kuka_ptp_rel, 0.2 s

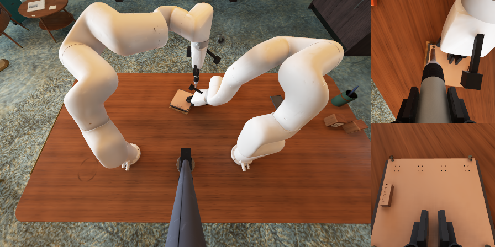R joints 12 12 22 144 130 28 -159, 413 -28 57, 31 71 -64, 92 -40 0, 10. L joints 48 18 -5 90 2 73 117, 467 -59 257, 0 0 -100, -96 26 0, 31. Camera -100 0 786, 42 0 -91, 0 -100 0

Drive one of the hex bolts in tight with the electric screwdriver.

R: GRIP(10.0)
L: GRIP(0.0)
